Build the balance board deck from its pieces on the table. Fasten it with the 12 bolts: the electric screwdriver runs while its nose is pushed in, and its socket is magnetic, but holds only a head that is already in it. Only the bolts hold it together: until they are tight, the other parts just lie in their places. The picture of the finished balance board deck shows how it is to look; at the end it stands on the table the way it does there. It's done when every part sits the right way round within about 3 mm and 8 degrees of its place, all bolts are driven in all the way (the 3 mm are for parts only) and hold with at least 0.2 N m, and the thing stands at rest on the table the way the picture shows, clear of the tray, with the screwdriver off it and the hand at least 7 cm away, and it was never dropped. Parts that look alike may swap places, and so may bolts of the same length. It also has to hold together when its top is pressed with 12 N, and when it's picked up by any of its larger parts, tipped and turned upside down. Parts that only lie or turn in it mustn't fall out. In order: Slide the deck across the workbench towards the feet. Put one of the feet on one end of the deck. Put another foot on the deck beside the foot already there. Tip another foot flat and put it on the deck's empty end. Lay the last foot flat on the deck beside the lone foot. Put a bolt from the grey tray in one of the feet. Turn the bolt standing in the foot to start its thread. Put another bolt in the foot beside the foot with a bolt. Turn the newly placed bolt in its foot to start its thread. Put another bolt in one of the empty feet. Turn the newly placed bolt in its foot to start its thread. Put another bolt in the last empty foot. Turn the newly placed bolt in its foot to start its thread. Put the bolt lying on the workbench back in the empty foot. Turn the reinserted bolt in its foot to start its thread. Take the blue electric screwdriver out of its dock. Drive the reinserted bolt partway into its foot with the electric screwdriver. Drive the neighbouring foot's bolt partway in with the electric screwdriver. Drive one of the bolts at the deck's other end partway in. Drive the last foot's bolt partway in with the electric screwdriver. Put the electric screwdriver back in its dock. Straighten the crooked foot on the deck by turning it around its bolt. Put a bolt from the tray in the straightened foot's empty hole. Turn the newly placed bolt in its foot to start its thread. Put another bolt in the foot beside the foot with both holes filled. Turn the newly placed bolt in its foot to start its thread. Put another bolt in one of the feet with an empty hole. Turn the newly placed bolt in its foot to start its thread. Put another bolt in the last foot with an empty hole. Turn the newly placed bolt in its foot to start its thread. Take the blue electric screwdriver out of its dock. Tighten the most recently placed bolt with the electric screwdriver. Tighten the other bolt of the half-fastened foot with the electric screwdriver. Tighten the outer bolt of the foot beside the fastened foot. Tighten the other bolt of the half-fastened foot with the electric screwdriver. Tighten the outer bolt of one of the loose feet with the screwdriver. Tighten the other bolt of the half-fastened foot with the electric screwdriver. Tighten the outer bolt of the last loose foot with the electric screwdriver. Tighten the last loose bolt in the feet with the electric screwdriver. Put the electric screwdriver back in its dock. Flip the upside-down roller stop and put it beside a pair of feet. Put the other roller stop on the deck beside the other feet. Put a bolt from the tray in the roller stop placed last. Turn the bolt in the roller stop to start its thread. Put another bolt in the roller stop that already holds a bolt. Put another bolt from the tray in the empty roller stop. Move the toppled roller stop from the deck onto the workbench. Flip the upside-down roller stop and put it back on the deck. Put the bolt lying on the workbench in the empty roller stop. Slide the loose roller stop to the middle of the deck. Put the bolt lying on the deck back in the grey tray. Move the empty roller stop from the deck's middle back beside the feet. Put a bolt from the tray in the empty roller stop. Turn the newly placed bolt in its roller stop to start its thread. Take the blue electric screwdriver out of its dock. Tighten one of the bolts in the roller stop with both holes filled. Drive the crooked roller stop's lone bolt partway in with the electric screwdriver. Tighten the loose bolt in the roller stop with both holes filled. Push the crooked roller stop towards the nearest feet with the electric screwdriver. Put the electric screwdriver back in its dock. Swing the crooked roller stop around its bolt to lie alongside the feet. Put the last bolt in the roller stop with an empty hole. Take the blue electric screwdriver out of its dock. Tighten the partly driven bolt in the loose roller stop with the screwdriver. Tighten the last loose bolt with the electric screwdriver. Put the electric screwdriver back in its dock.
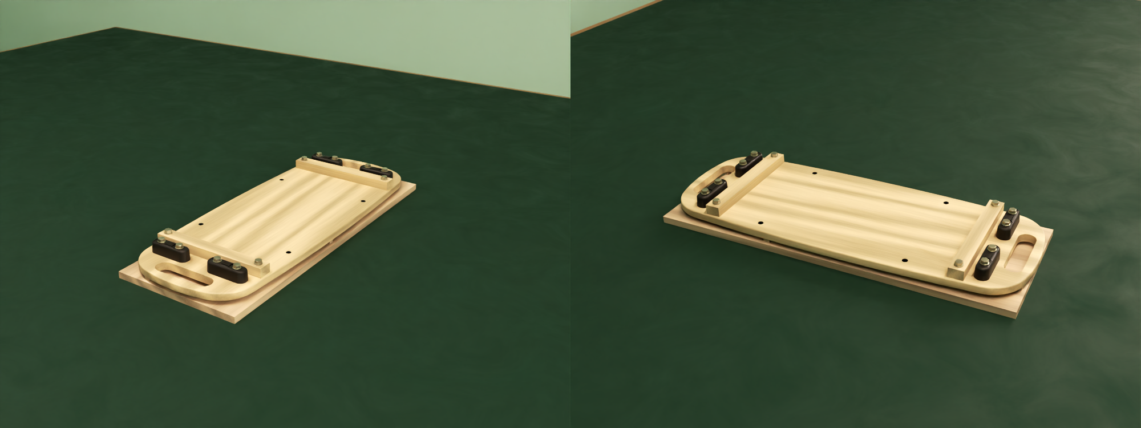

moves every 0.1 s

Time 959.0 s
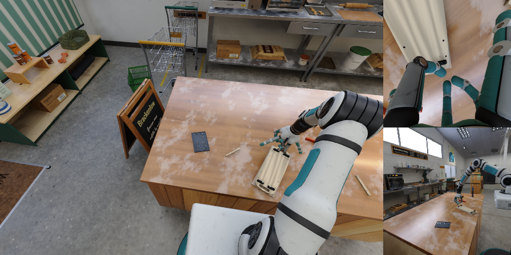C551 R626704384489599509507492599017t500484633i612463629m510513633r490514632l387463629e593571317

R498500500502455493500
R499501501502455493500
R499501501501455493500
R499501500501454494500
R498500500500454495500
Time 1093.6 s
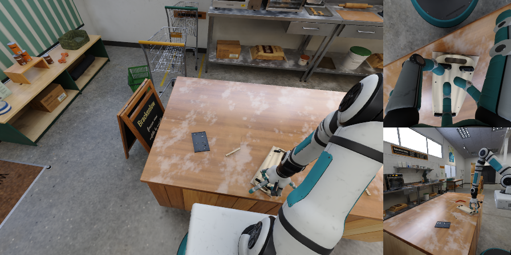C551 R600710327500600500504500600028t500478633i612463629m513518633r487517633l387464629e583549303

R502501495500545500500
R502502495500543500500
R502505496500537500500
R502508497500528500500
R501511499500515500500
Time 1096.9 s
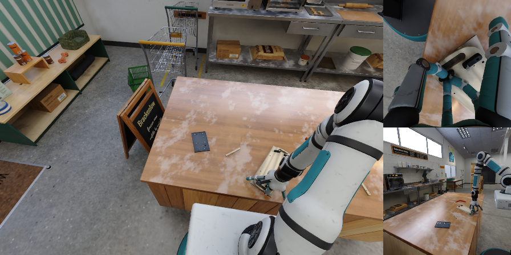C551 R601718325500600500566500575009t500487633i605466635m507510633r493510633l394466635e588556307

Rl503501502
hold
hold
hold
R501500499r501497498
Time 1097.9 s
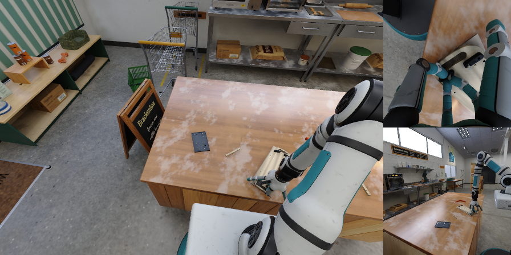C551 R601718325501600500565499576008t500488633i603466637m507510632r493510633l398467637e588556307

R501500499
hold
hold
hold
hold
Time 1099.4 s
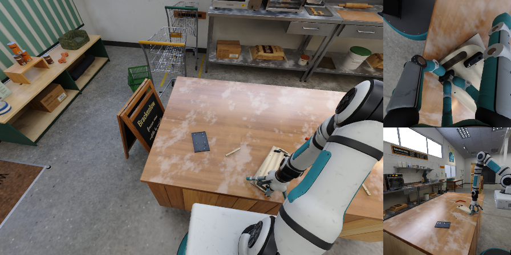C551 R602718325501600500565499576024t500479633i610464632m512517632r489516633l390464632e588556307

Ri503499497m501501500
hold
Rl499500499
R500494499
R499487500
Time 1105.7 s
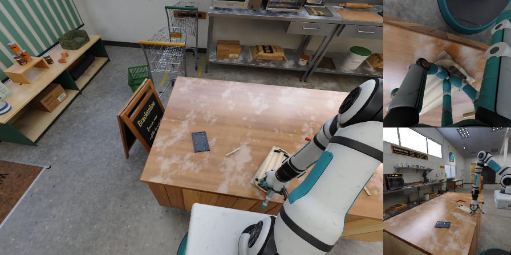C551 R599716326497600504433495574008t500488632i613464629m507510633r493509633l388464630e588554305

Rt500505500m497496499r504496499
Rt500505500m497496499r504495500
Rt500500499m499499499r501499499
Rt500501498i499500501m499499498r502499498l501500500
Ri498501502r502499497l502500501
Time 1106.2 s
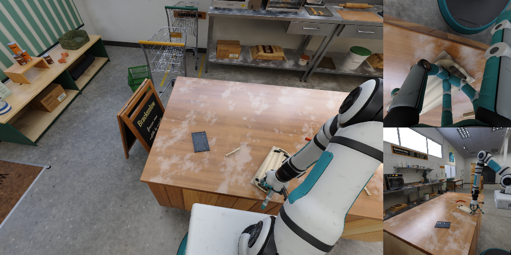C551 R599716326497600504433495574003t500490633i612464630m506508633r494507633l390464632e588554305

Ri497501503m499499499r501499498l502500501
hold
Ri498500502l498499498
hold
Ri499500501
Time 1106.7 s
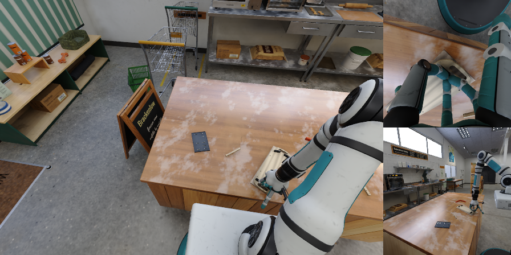C551 R599716326497600504433495574003t500490633i609464632m506508633r494507633l395465636e588554305

Rl497499497
Rr501498498
hold
R500499500
R500499500500509501500
R500500500499530501500
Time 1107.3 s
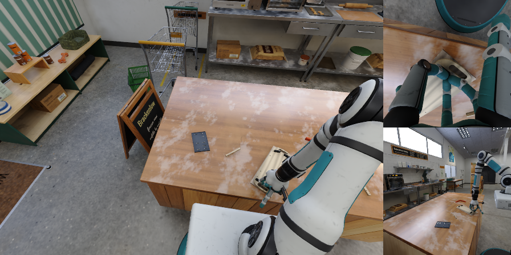C551 R599716326496600504437495578003t500490633i609464633m506508632r494507633l396466637e588554305

R500500499498546502500
R499499499498551502500
R499499499498551502500m500500501
R500500499498551501500
R500500499498552501500m499499499r501498499
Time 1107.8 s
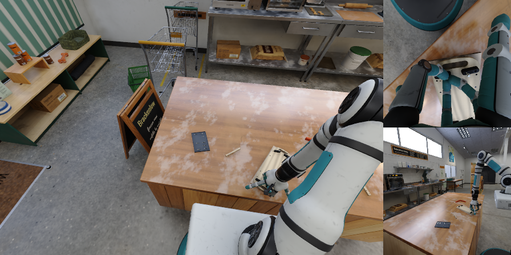C551 R599716326497600503533498595002t500491632i609464633m506508633r494507633l396466637e588554306

R500499500498552502500r502499499
R500499500498552502500
R500499499498552502500
R500499499498552502500
R500499499498551502500r501499499
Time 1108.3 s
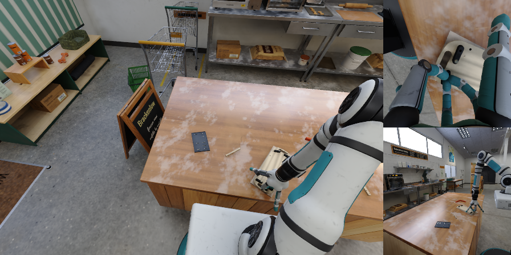C551 R599716326496600503596503526002t500491632i609464633m506507632r494507633l396466637e588554306

R500500500498551501500
R500499500498552501500
R500499500498552502500
R500499499499552502500
R500500499498553501500
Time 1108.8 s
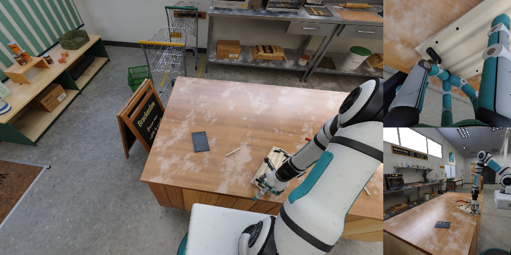C551 R599716326496600504576506435002t500491632i609464633m506507632r494507632l396466637e588554305

R500500500498554502500
R500500500498556502500
R500499499498555502500
R500499499498552501500
R500500499498552501500
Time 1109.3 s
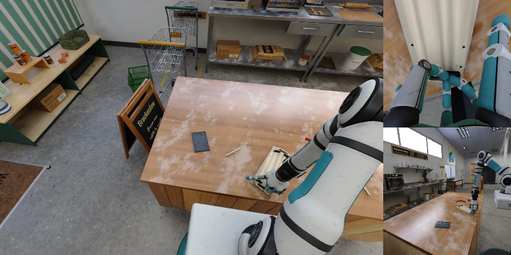C551 R599716327496600504495504400002t500491632i609464633m506507632r494507632l396466637e588554305

R500500499498552502500
R500499499498540502500r500499500l498499498
R500499499499519501500m500500501r500500501l499500500
R500498499500493499500t500499500m500501500r500501500
R500497499502467499500m501501500r499501500
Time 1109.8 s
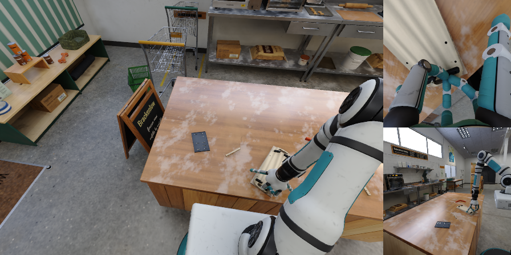C551 R599715326496600503454501411003t500491632i609464633m506508632r494507633l396466637e588554305

R500495500502451499500t500498500m501501499r499501499
R500493500502446498500t500498500m501502500r499502500l501500501
R500492499502446498500t500494500i502499498m503505500r497505500l496499497
R499492499503446498500t500492500i503499497m505507500r495507500l494498495
R500492499503446498500t500497501m502502501r498503500l494498494
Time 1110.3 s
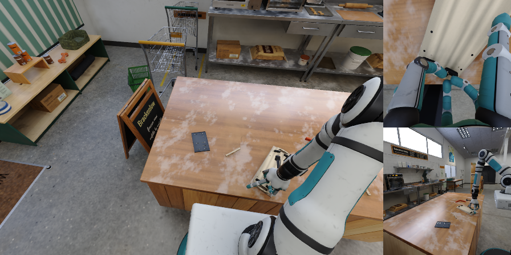C551 R599712327496600504541505409013t500485632i610464632m509512632r491511632l393465634e586551303

R500494500502446498500t500498501i503499497m501501501r499502500l495498495
R500495501501446498500i504499496
R499497502501447498500
R499498501501447498500
R499498501501446498500
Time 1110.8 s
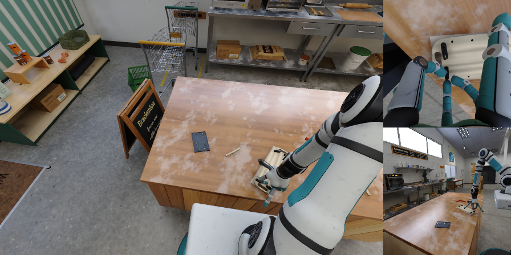C551 R599710327497600502600503496016t500483633i610464632m510513633r490513632l391464633e584550303

R499497501502446499500
R498498501501447499500
R499498500501447498500
R499498501501446498500
R499498501501446499500
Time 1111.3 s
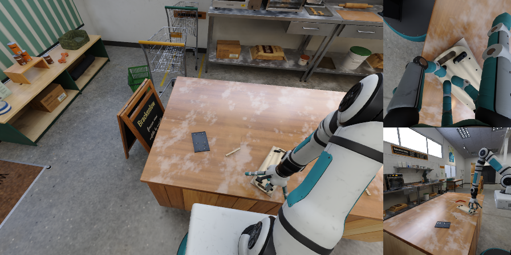C551 R598709328498600502556500583016t500483633i610464632m510513633r490513632l391464633e583549303

R499498501501446499500
R499498501501447498500
R498498501500447498500
R498498501500446499500
R499497501500446499500
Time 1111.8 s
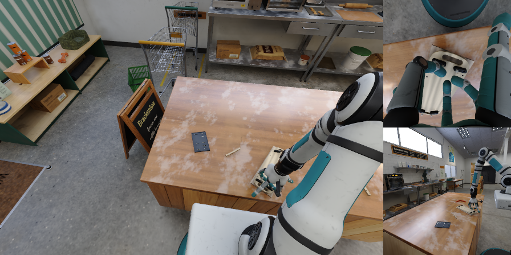C551 R598709329499600501460499592016t500483633i610464632m510513633r490513632l391464633e582549303

R499497501500446499500
R499498501500447499500
R499498501500450499500
R499498501500455500500
R499498500500464500500
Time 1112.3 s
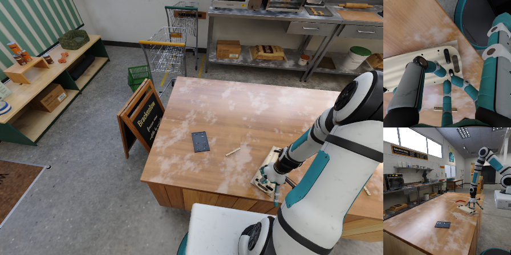C551 R597708331500600500403500524016t500483633i610464632m510513633r490513632l391464633e581548303

R500499500500476500500
R500500500500487500500
R500500499
hold
hold
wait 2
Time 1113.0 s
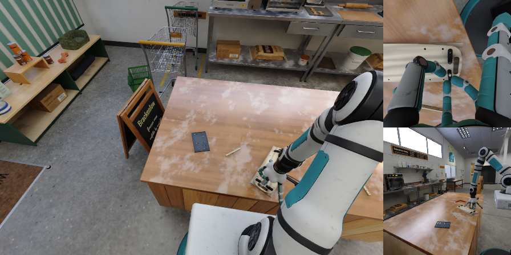C551 R597708331500600500400500507016t500483633i610464632m510513633r490513632l391464633e580548303

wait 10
Rt500501500
R502503495501514501500
R506510489502535503500
R507514488502539503500
R505514491501526502500
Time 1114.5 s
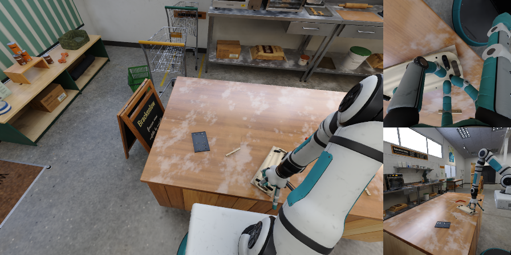C551 R599711328498600502408497539016t500484633i610464632m510513633r490513632l391464633e585551304

R502509495501513501500
hold
hold
hold
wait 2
R500500499
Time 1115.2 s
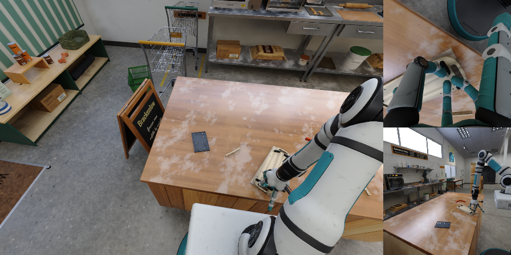C551 R599714327497600504416495554016t500484633i610464632m510513633r490513632l391464633e587553304

R499502499
R499503499500500501500
R500503499
R500502499
R500501499
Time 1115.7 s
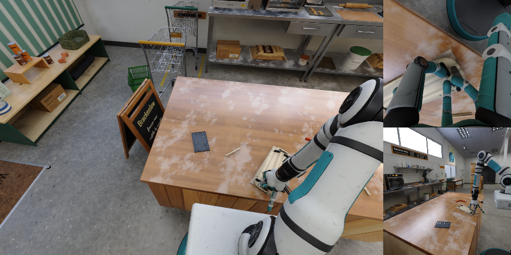C551 R599716327496600504416494554016t500484633i610464632m510513633r490513632l391464633e588554305

hold
Ri503499497l496499496
Rt500504500m497497500r502497500
Rt500505500m497496500r503496500
Rt500505500m497496500
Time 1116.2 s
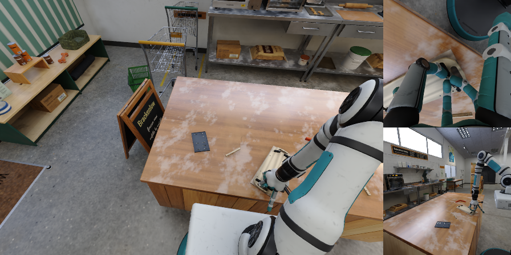C551 R599716327496600504416494554009t500488633i611464631m508510633r492511633l391464633e588554305

Rt500505500m497496500r503496500
Rt500505500m497496500r503496500
Rt500501500m496495500r503496500
Rt500501499m499499498r501499499
Rt500502498i501500499m498498497r501499498l497499498
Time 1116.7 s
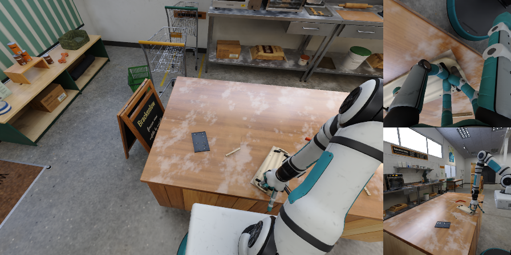C551 R599716327496600504416494554003t500490633i611464631m506507634r494508633l391464633e588554305

Ri499500500m499499497l498500499
Ri499500501l499500499
Rm499499499l501500501
Ri501500499l501500501
hold
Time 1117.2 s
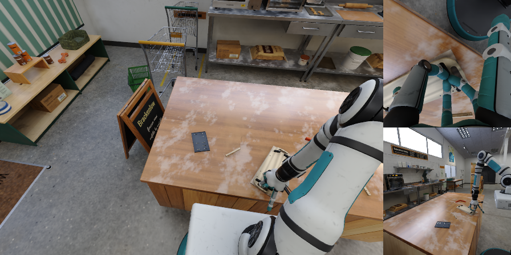C551 R599716327496600504416494554003t500491633i609465633m506508633r494508633l392465633e588554305

hold
Ri499500501
Ri497501502
R500499499499513500500i498501502
R500499499498535501500i499500500
R500500499498549502500i499500500
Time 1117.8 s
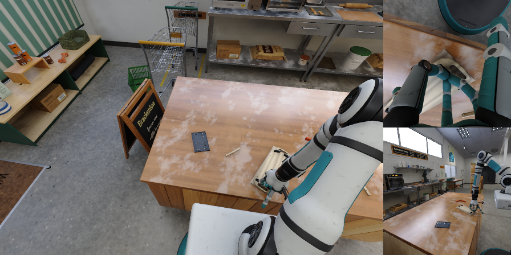C551 R599716327496600503439495579003t500491633i606466635m506508633r494508633l391464633e588554305

R500500499498552502500i500500499
R500499499498552502500i499500500
R500499499498553502500
R500500499498553502500i500500501r500499499
R500500499498553502500
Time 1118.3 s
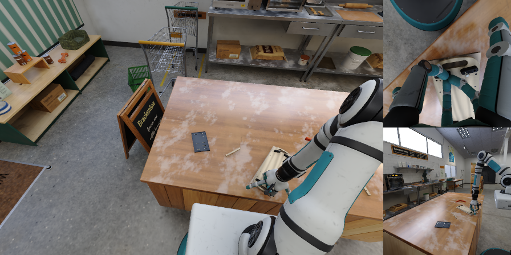C551 R599716326496600504532498595003t500491633i606465635m506508633r494508633l391464633e588554305

R500499499498553501500
R500499499498552501500
R499500499498552502500i501500499
R500500499498553502500
R500500499498553502500
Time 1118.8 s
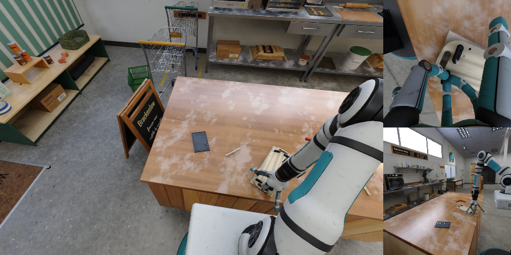C551 R599716326496600504597503525003t500492633i607465635m506508633r493508632l391464633e588554305

R500499499498553502500i499500500
R500499499498552502500r501499500
R499499499498551502500i499500501
R499500499498550501500m499498498
R500500499498550501500
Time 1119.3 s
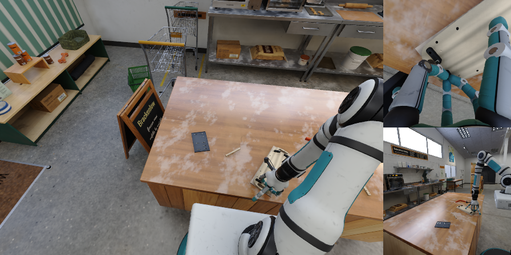C551 R599716326496600503581505442003t500491633i606465635m506508633r494508633l391464633e588554306

R500500499498550502500
R500499499499550502500
R500499500498550501500m498499499
R500500500498550501500i500500499
R500500499498552502500
